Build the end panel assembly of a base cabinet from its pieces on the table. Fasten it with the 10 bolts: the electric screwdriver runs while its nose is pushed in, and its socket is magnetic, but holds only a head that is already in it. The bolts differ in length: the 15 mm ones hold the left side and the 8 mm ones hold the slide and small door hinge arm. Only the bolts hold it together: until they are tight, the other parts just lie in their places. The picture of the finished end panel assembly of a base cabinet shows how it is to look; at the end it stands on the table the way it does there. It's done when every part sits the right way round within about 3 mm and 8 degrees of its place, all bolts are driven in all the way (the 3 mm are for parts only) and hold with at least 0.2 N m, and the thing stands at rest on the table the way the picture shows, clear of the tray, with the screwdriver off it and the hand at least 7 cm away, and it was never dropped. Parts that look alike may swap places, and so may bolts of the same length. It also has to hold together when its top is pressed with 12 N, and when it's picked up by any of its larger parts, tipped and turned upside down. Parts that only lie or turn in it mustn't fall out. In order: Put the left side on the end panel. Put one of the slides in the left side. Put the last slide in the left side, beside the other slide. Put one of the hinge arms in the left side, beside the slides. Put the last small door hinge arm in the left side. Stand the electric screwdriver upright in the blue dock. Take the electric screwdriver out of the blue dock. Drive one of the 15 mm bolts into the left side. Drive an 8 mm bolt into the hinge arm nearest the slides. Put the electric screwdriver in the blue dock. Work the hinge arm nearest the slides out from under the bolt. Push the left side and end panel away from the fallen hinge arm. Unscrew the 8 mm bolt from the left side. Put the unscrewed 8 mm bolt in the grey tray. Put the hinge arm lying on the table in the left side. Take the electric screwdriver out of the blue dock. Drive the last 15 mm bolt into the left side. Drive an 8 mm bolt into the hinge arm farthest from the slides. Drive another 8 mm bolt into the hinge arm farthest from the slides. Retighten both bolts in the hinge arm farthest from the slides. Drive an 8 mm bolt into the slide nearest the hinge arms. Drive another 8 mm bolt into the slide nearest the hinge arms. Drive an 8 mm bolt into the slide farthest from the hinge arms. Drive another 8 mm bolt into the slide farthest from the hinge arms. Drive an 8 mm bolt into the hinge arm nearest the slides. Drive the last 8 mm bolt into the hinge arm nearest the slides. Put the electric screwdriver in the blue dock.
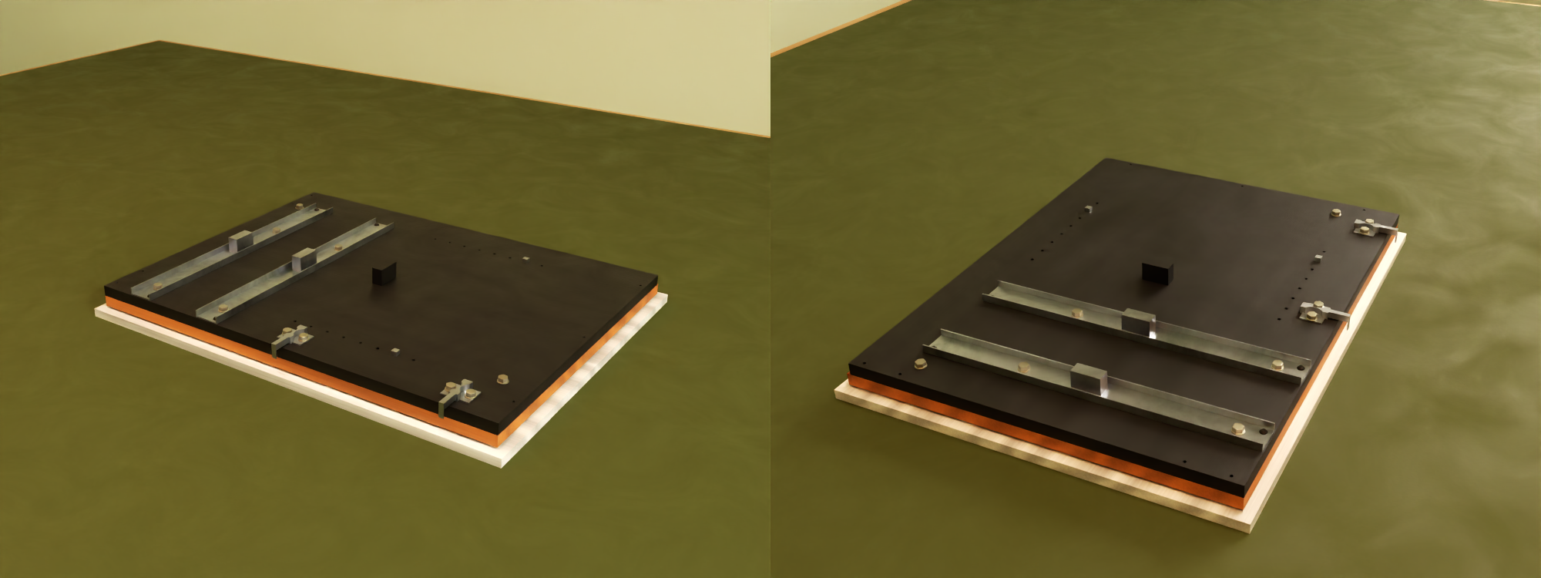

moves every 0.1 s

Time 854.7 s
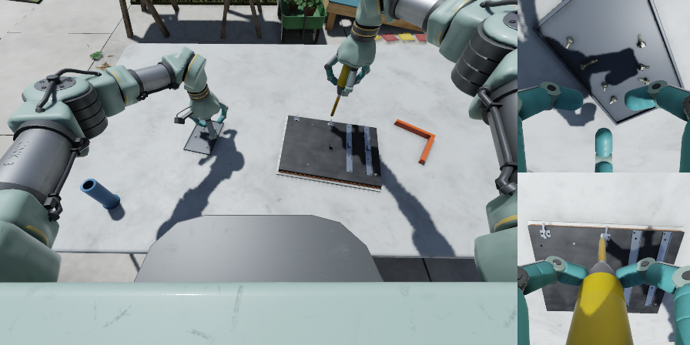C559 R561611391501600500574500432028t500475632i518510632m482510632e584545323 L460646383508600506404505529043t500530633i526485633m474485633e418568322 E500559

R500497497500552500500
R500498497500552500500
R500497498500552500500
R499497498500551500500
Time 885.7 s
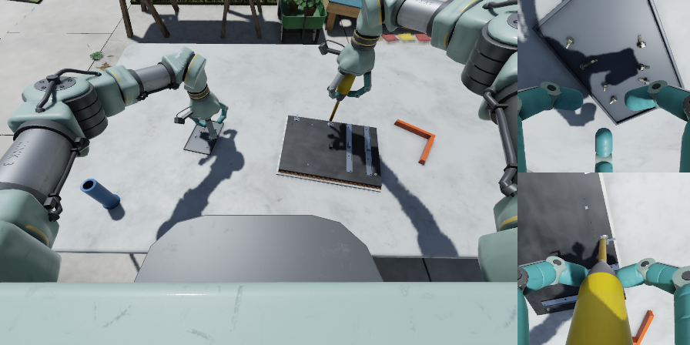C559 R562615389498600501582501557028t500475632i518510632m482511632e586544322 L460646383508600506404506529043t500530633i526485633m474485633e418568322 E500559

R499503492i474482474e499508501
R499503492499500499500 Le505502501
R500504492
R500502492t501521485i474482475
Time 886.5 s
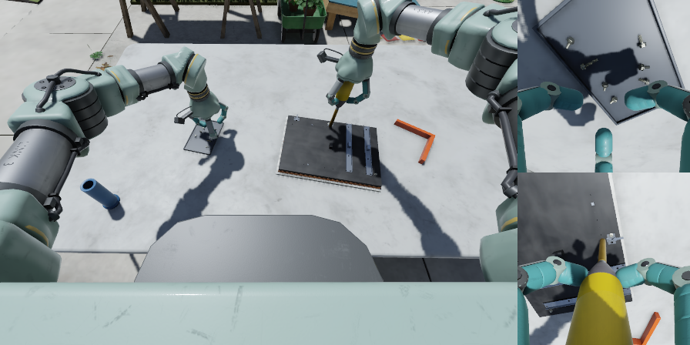C559 R563618382499600500582501557028t500475632i518510632m482511632e589545317 L461645379508600506404505529043t500530633i526485633m474485633e419568317 E500559

R500503498
R500500499500500500500
R500499500
hold
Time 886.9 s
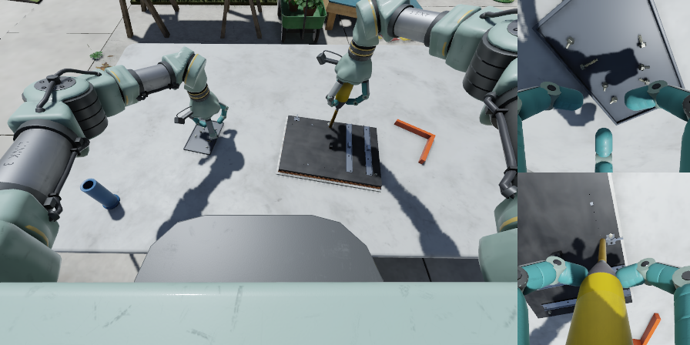C559 R562620387500600500582500557028t500475632i518510632m482511632e588546321 L460646383508600506404505529043t500530633i526485633m474485633e418568322 E500559

hold
hold
R500497498
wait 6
Rt501521484
hold
hold
Rt501521485
Rt501521485
Ri474482474
hold
Rm522487483
hold
Ri474482475
hold
R500497499
Rt501521484
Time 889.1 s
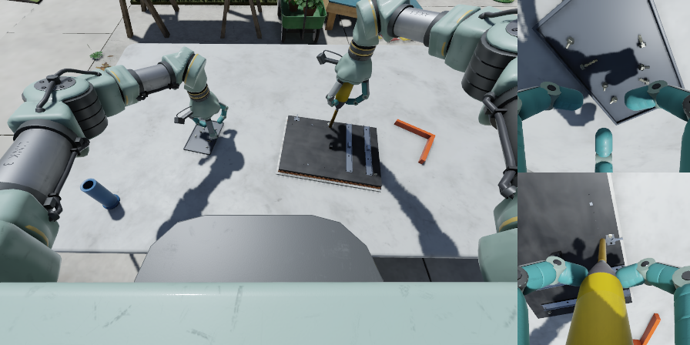C559 R562620387500600499582501557028t500475632i518510632m482511632e587546322 L460646383508600506404505529043t500530633i526485633m474485633e418568322 E500559

Ri474481474
Rt501521485
Rt501521485
Rt501521485
Rt501521485
Rt501521485
Rt501521485
Rt501521485
Rt501521485
R499496498t501521485
R499494497t501521485
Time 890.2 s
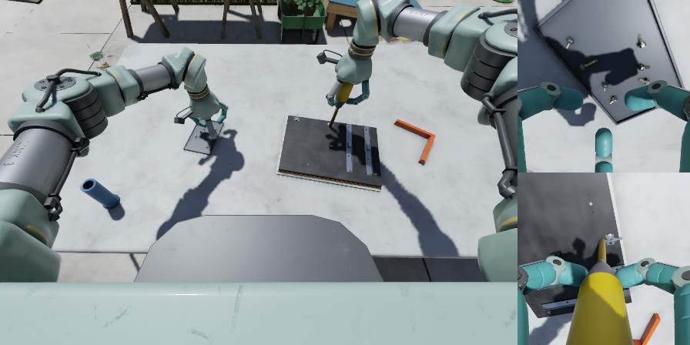C559 R563619382500600499582501557028t500475632i518510632m483511632e588546317 L461645379508600506404505529043t500530633i526485633m474485633e419568317 E500559

R499489497t501521485
R500486497t501521485i474482475
R500484498t501521485
R499485498
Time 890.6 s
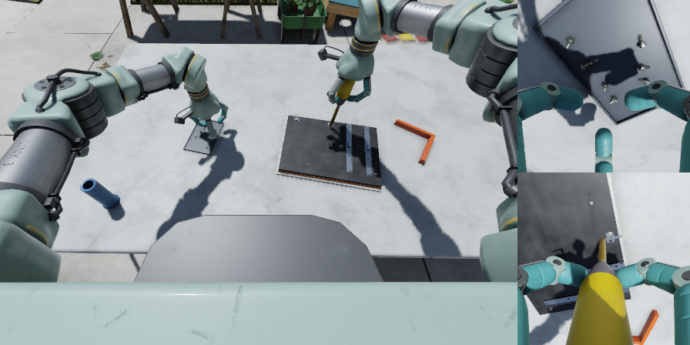C559 R562618387500600500582501557028t500475632i518510632m483511632e588545321 L460646383508600506404505529043t500530633i526485633m474485633e418568322 E500559

R499488498
hold
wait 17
R500498498
R500501498e495509502
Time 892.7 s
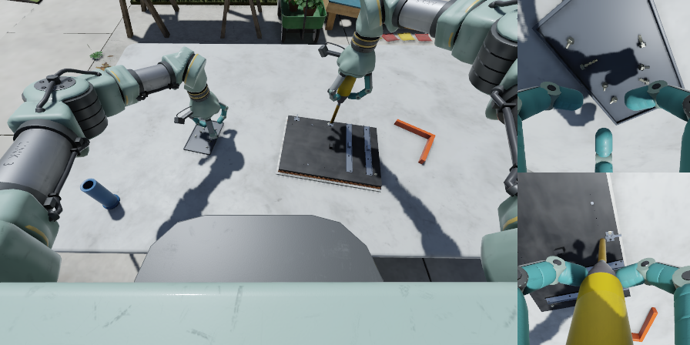C559 R562615387500600500582501557028t500475632i518510632m483511632e588543321 L460646383508600506404505529043t500530633i526485633m474485633e418568322 E500559

R500503497
R499506497
R499505497
R499505497
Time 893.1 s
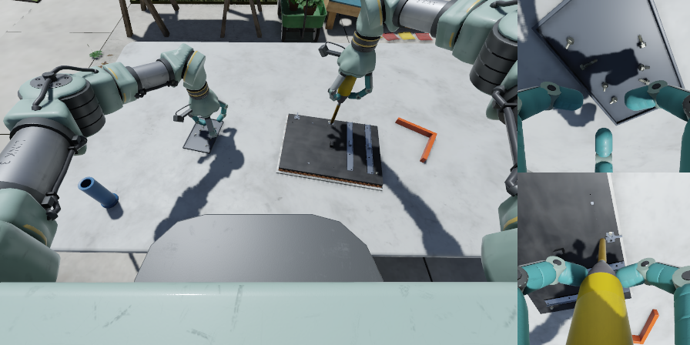C559 R563614387500600499582501558028t500475632i518510632m483511632e589542322 L461643384507600506404505528043t500530633i526485633m474485633e419566322 E500559

R499506497
R499505498
R499504498
R499502499
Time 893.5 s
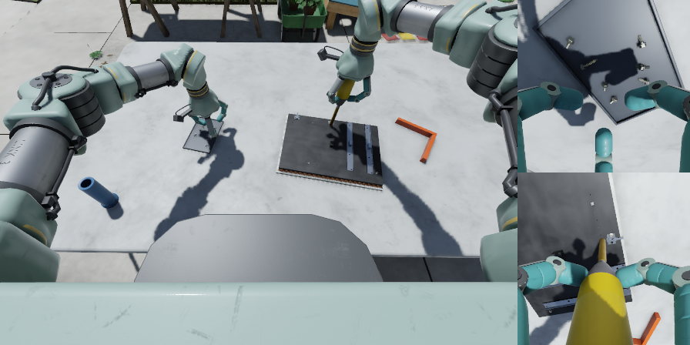C559 R559615388500600499582501558028t500475632i518510632m483511632e585542323 L458642384508600506404505528043t500530633i526485633m474485633e415565323 E500559

R500500499
hold
R501498499
hold
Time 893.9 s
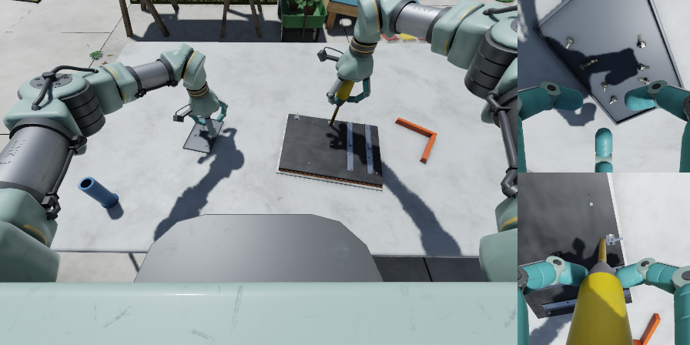C559 R563617387500600500582501558028t500475632i518510632m483511632e588544322 L461643384508600506404505528043t500530633i526485633m474485633e419566322 E500559

R500497499
Ri474482474
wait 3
Rt501521485
Rt501521485
Ri474482475
R499496497
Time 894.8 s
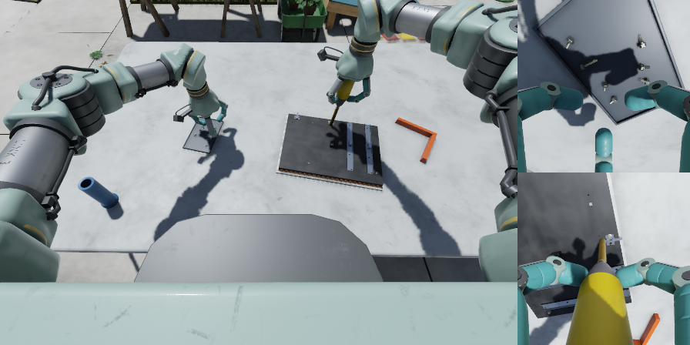C559 R559616388500600499582501558028t500475632i518510632m483511632e585543323 L458642384508600506404505528043t500530633i526485633m474485633e415565323 E500559

R499494496
R499489497
R499485497
R499483498
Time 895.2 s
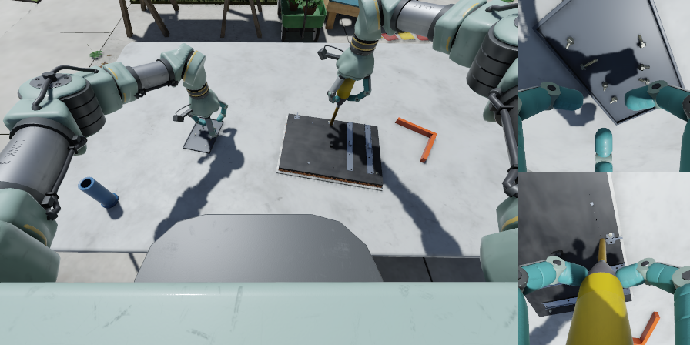C559 R562616387500600500582501558028t500475632i518510632m483511632e589543322 L461643384508600506404505528043t500530633i526485633m474485633e419566322 E500559

R499484497
hold
R500493498
hold
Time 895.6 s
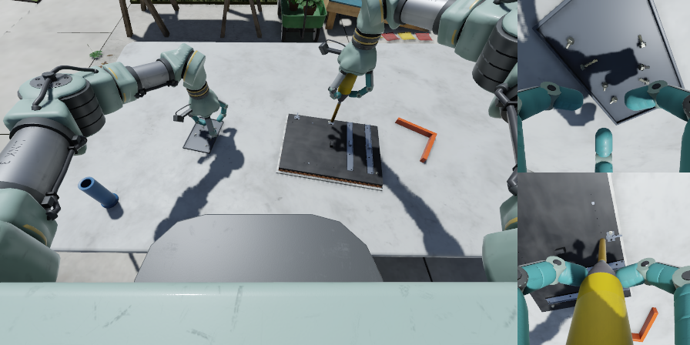C559 R559611388500600500582501558028t500475632i518510632m483511632e586540322 L458642384508600506404505528043t500530633i526485633m474485633e415565323 E500559

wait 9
Rm522487482
hold
hold
hold
hold
hold
hold
hold
hold
R499497498500501500500
R499497498500504500500
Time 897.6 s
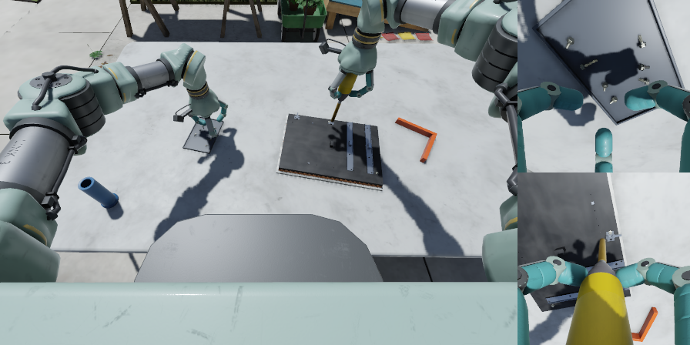C559 R559611388500600499582501557028t500475632i518510632m483511632e585540322 L458642384508600506404505528043t500530633i526485633m474485633e415565323 E500559

R499497498500510500500
R500498498500520500500
R500498498500530500500
R500498498500540500500
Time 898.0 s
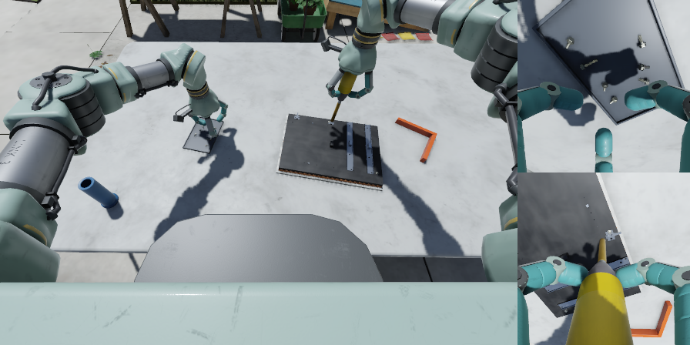C559 R559611388499600499592501539028t500475632i518510632m483511632e585540322 L458642384508600506404505528043t500530633i526485633m474485633e415565323 E500559

R500498498500547499500
R500498498500551499500
R500498498500553499500
R499498498500553500500
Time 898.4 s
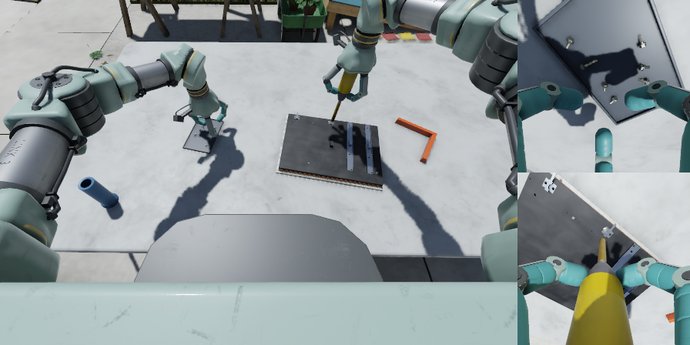C559 R559611388500600499599500488028t500475632i518510632m483511632e585541322 L458642384508600506404505528043t500530633i526485633m474485633e415565323 E500559

R499498498500554500500
R500498498500554500500
R500497498500554500500
R500497498501554500500
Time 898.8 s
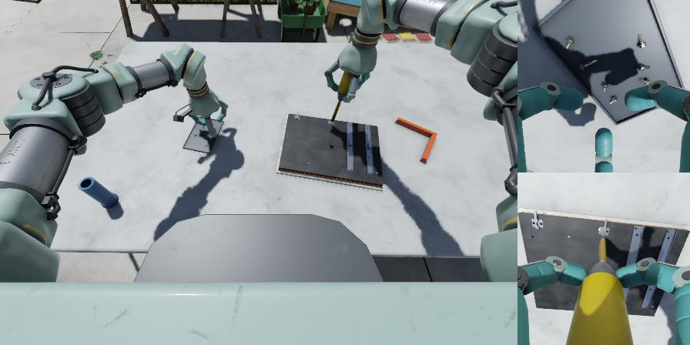C559 R563612388500600499578500437028t500475632i518510632m483511632e589543322 L461643384508600506404505528043t500530633i526485633m474485633e419566322 E500559

R499497498501554500500
R499497497500554500500
R499497497500554500500
R499497497500554500500
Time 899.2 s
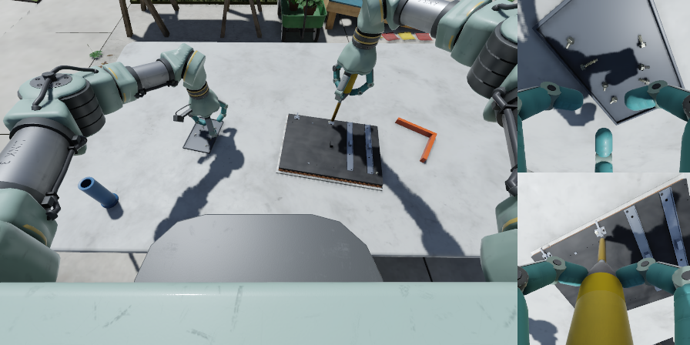C559 R559611388499600499532500405028t500475632i518510632m483511632e586542322 L458642384508600506404505528043t500530633i526485633m474485633e415565323 E500559

R499497498500554499500
R500497498500554499500
R500498498500554500500
R500497498500554500500
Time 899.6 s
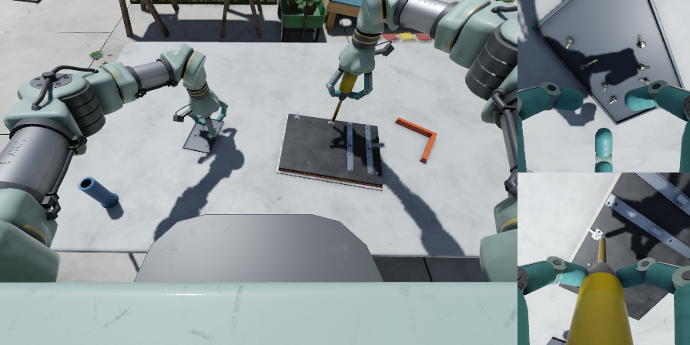C559 R560611388500600499483499401028t500475632i518510632m483511632e586543322 L458642384508600506404505528043t500530633i526485633m474485633e415565323 E500559

R500498498500554500500i474482474
R500497498500554500500
R499497498500554500500t501521485
R499497498500554500500t501521485i474482475
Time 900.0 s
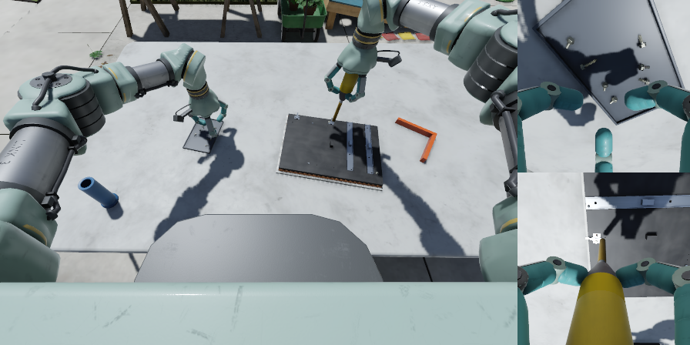C559 R563612388500600499428499431028t500475632i518510632m483511632e590546322 L461643384508600506404505528043t500530633i526485633m474485633e419566322 E500559

R499498497500554500500t501521485
R500498497500554500500t501521485
R500498497500554500500i474482474e496511502
R500497498500555500500 Le505502501
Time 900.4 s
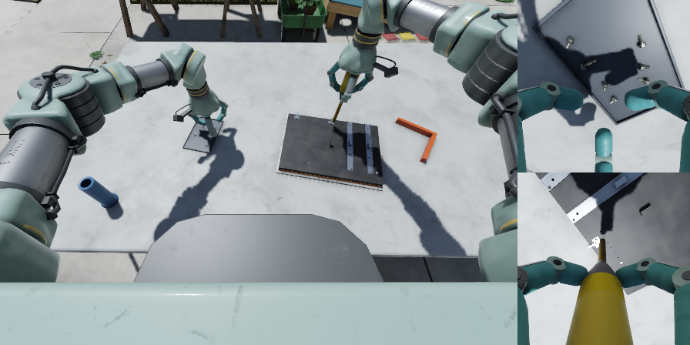C559 R560611388499600499404499473028t500475632i518510632m483511632e587546322 L458641384508600506404505529043t500530633i526485633m474485633e415565323 E500559

R499497499500554499500t501521485
R499496499500550500500t501521485i474482475
R499497499500544500500t501521485
R499499498500534500500t501521485
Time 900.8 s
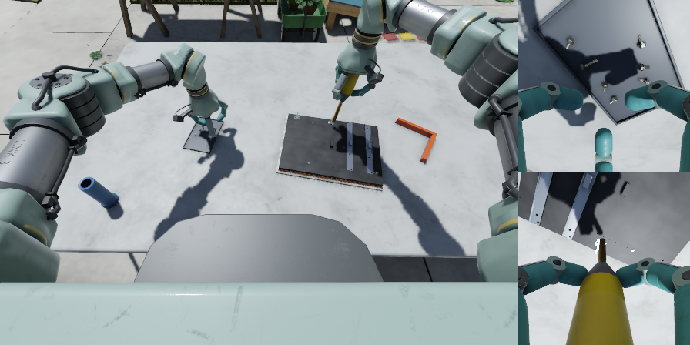C559 R560611388499600499405500531028t500475632i518510632m483511632e587547322 L458642384508600506404506528043t500530633i526485633m474485633e415565323 E500559

R500497498500524500500
R499497498500514500500i474482474
hold
Rt501521485
